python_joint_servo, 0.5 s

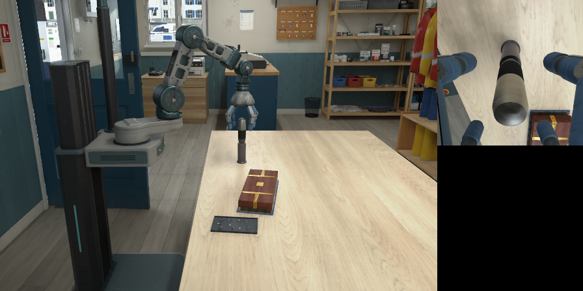R joints -27 1 15 111 7 57 77, 524 202 945, -2 -9 -100, 54 -84 6, 110, tips 0 -64 157, 64 0 158, 0 65 158, -64 0 158. Torso joints 588. Base. Camera 430 -1495 1374, -1 95 -30, 100 1 -1
arm.servo_j([-0.474, 0.013, 0.261, 1.935, 0.130, 1.001, 1.351])
arm.gripper.move(0.110)
arm.move_thumb(0.000, -0.064, 0.157)
arm.move_index(0.064, 0.000, 0.158)
arm.move_middle(0.000, 0.065, 0.158)
arm.move_ring(-0.064, 0.000, 0.158)
torso.move(0.588)
base.move(0.000, 0.000, 0.000)

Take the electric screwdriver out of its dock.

arm.servo_j([-0.477, 0.020, 0.352, 1.997, 0.107, 0.845, 1.376])
arm.move_thumb(0.000, -0.065, 0.157)
arm.move_index(0.065, 0.000, 0.158)
arm.move_middle(0.000, 0.065, 0.157)
arm.move_ring(-0.065, 0.000, 0.158)
